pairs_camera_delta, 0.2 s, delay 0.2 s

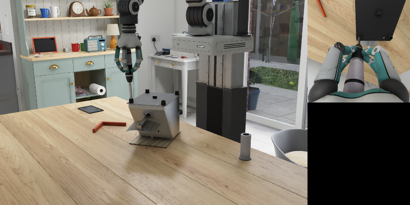R -101 -140 1533, 0 97 24, 27 23 -94, 24, tips 0 -22 146, 17 2 143, 9 15 145, -13 16 146, -23 -6 146. Base. Camera 571, -2 -97 -24

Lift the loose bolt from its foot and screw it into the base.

position x=+0 y=+1 z=+1 rotation rx=+0.3 ry=-0.1 rz=-0.1 grip=-15 thumb thumb_x=-2 thumb_y=+20 thumb_z=-12 index index_x=-18 index_y=-16 index_z=-7 middle middle_x=-20 middle_y=-9 middle_z=-12 ring ring_x=+19 ring_y=-19 ring_z=-17 little little_x=+36 little_y=+8 little_z=-26 | base forward=+0 left=+0 turn_left=+0.0
